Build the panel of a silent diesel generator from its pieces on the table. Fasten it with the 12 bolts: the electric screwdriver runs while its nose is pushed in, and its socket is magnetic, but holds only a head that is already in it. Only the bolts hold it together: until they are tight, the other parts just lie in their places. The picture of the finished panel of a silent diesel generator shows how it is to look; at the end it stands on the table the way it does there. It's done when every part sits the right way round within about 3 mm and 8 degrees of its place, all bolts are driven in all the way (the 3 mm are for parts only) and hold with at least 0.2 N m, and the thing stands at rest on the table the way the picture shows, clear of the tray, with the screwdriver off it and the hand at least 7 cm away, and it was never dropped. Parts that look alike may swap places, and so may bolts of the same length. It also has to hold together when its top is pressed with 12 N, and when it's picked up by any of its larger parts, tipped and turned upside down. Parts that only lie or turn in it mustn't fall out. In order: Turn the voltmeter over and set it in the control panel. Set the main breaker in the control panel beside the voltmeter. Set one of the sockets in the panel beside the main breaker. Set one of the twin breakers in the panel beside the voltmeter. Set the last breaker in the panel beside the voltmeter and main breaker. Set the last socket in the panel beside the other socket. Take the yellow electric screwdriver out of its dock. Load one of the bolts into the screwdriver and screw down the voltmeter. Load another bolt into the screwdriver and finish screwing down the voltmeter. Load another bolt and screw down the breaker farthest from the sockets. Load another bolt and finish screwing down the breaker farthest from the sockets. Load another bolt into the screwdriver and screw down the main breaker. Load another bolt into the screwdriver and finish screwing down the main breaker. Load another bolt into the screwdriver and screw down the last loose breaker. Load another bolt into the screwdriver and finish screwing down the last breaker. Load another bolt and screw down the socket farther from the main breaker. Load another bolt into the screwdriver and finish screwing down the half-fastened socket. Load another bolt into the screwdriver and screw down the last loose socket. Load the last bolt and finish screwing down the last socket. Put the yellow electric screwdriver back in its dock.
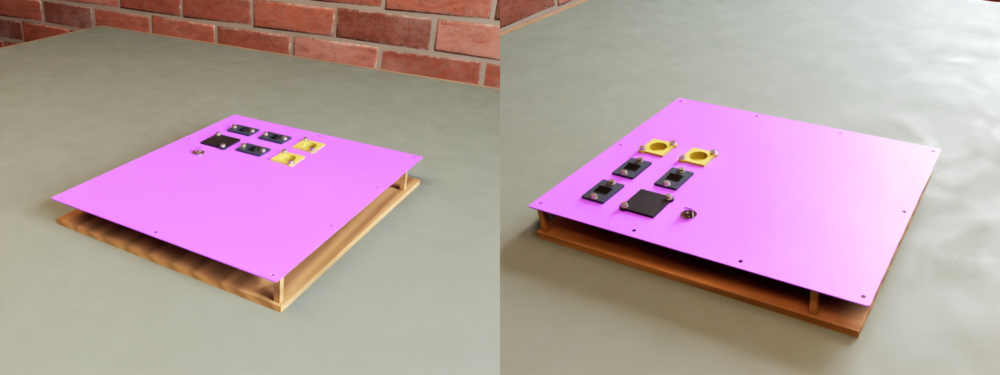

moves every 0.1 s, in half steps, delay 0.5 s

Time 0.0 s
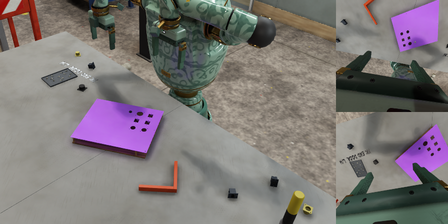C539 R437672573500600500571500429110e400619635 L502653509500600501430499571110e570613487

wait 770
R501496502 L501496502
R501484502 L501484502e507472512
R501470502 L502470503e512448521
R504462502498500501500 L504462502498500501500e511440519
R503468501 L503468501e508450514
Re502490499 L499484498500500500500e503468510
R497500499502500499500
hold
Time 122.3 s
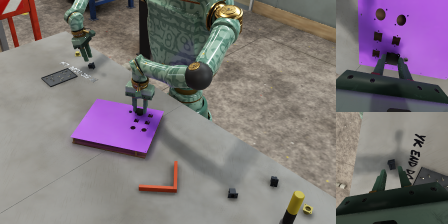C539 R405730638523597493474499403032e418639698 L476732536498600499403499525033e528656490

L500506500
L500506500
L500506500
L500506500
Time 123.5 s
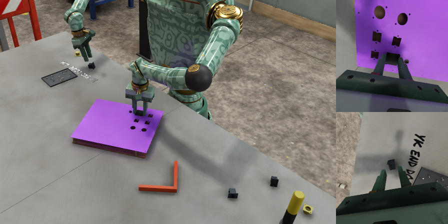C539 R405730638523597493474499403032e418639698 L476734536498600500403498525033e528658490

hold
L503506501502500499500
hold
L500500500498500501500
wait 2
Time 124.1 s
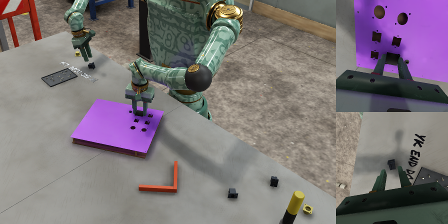C539 R405730638523597493474499403032e418639698 L476735536499600500403499525033e528658491

hold
hold
hold
hold
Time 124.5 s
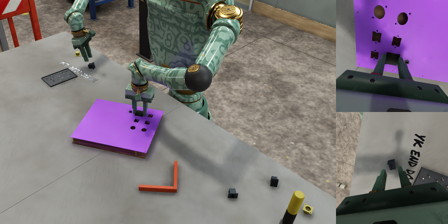C539 R405730638523597493474499403032e418639698 L476735536499600500403499525033e528658491

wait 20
L500498500
L500496500
hold
hold
hold
L500498500500500500514
L500498500500500500511
hold
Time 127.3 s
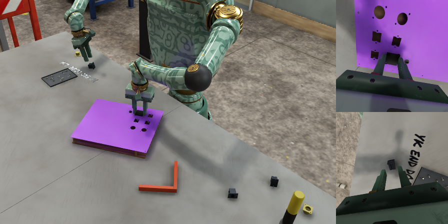C539 R405730638523597493474499403032e418639698 L475735536499600499403499525033e528658491

L503500501
hold
hold
hold
hold
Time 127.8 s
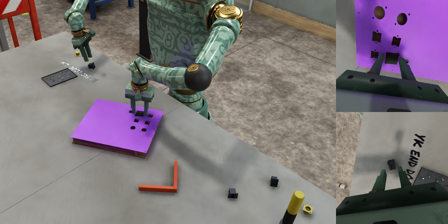C539 R405730638523597493474499403032e418639698 L475734536499600499403499525044e528658490

L500500500
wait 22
L500498500500500500496
L500498500502500499500
L503500501
L503502501503500501500
L500502500
L500504500
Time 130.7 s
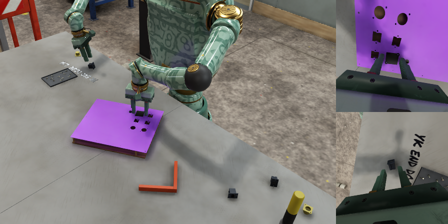C539 R405730638523597493474499403032e418639698 L476735536499600499403499525044e528658490

L500506500500500500503
L500500500
L500500500500500500497
hold
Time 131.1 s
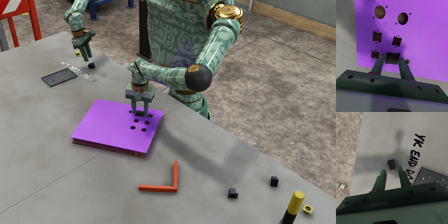C539 R405730638523597493474499403032e418639698 L476735536499600501403499525040e529658490

hold
hold
hold
hold
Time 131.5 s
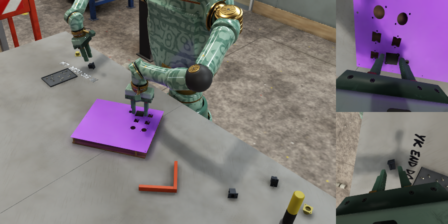C539 R405730638523597493474499403032e418639698 L475735536499600501403499525043e529658490

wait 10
L503498501500500500497
L503498501500500500496
L500500500
L500500500500500500497
hold
hold
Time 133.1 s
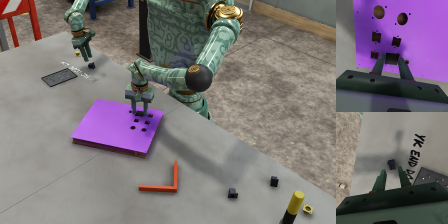C539 R405730638523597493474499403032e418639698 L475735536499600501403499525038e529658490

L500500500500500500496
L500500500500500500509
hold
hold
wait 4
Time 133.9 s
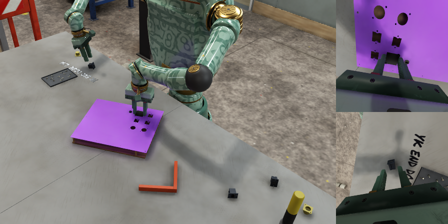C539 R405730638523597493474499403032e418639698 L476735536499600501403499525033e529658490

L500500500500500500514
L500500500500500500504
hold
L501498502500500500497
hold
L502500499500500500497
L502500499
L500500500500500500497
hold
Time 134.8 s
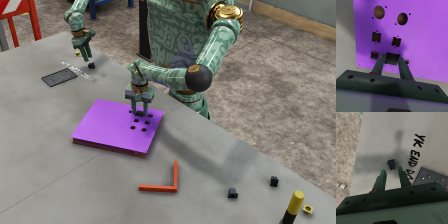C539 R405730638523597493474499403032e418639698 L475735536499600501403499525038e528658490

hold
hold
hold
hold
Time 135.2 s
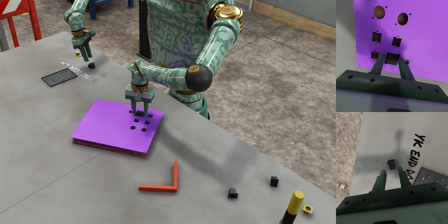C539 R405730638523597493474499403032e418639698 L476735536499600501403499525040e529658490

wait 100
R500500500 L500496500
R500508500 L500490500
R503516501 L500482500
R507526500 L502470499
R508534498 L502460499
R508532498 L501458502
R507524500501500502500 L499464503
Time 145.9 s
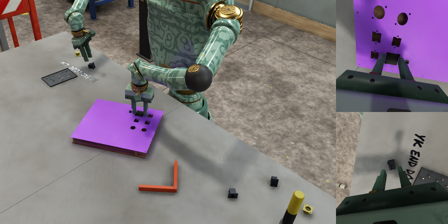C539 R405730638523597493474499403032e418639698 L475735536499600501403499525037e528658490

R505516501 L500474500
R503510501 L503486501
L501494502
hold
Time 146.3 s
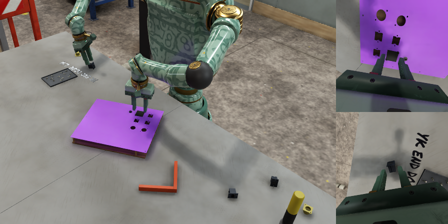C539 R406736638523597493475499403032e417642696 L476729536499600501403499525037e529654489

hold
hold
hold
hold
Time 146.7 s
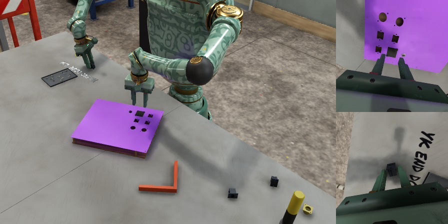C539 R407740638523597494475500403032e416644695 L476723536499600501403499525037e528650488

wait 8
R502500499500500500468
hold
hold
hold
hold
hold
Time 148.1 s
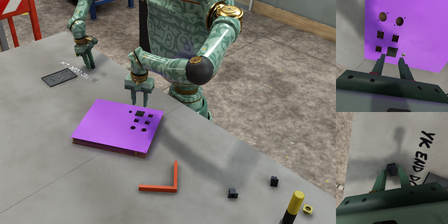C539 R407740638523597494475500403032e416644695 L475723536499600501403499525037e528650489

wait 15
R501496502 L497496499501502502504
R500486500 L493488500503508505500
R501470497 L486472499508516509503
R504452495 L476454498514524515500
R507444491499502498500 L466438497518534522503
R509448483497504495500 L459424497520542530500
R516456467493506492500 L455424499519542533500
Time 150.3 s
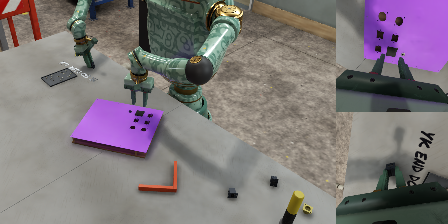C539 R407740638523597494475500403018e416644695 L475723536499600501403499526037e528650488

R523464449491508489500 L458436500514538531500
R532474429488512484500 L464456503511530526500
R541482413484516481500 L471482506507520519500
R546486405483516480500 L477508509504512511505
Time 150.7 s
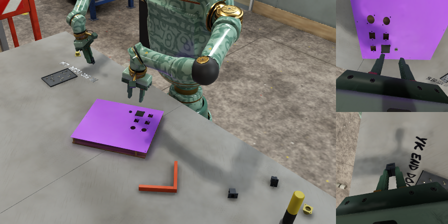C539 R407731637523597493474499403018e418639698 L470713536489599512410485542043e533648486

R545488403482516478500 L482526513
R545488403482516478500 L489530513
R545488403482516478500 L493522509500500500497
R545486403484516477500 L496514505
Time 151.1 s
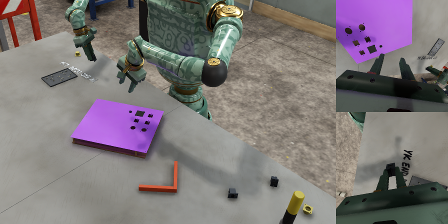C539 R411723628528595487469497405018e416640696 L462700536475593527429463560043e539649484

R545486403483516475500e483540452
R545488403483516475500
R543486404486514476500
R543486404486514476500
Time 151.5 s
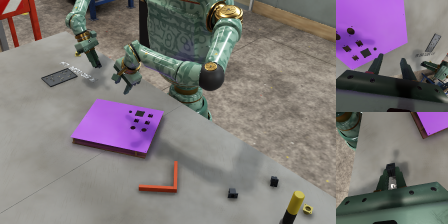C539 R422720605542586471455491411018e411649689 L457703538471590532437457564048e537654486

R543486404486514476500
R543486404485514474500
R541486405485514474500
R542490410487512475500
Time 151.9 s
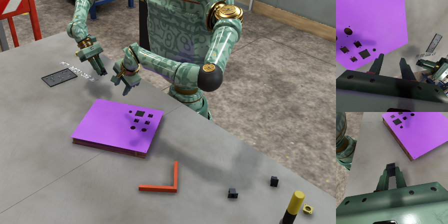C539 R432717584552573456444490418018e408658678 L456705539471590532437457565045e536655486

R542494422490510480500
R538500435492508486500
R534510452
R531514465
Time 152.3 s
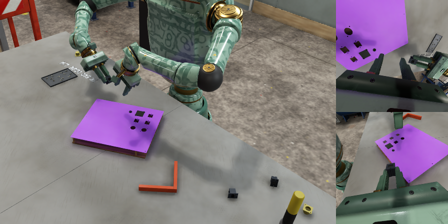C539 R441714564560558444435494424018e407670665 L457705539471590532437457564045e536655486

R522512478
R512508488499500498500
R505504497
hold
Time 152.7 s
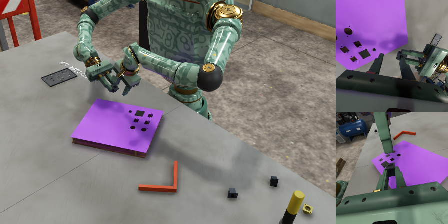C539 R450713546564544436429500429018e410680653 L457705539471590532437457564045e536655486

hold
hold
hold
hold
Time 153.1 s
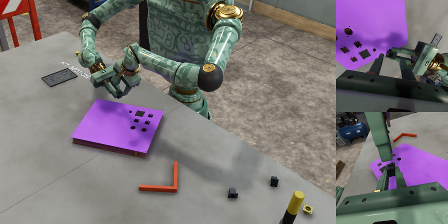C539 R455715541564542436429500429018e412683647 L457705539471590532437457564045e536655486

hold
R500498500
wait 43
L501506502
L498516504498500501503
L497522507
L497524507498498501496
L497522507
L497516507500500500500
